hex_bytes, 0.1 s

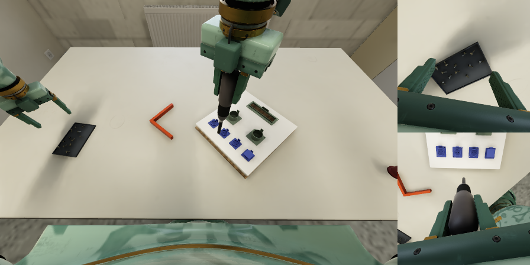R 61 216 234, 0 100 -1, 81 0 -58, 34. L -533 417 325, 0 100 0, 77 0 64, 90. Base. Head 0 58. Camera 514, 0 85 53, 100 0 0

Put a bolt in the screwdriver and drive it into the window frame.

7F47FB7FF800800800FFF8008008008008008002EF800800800800800
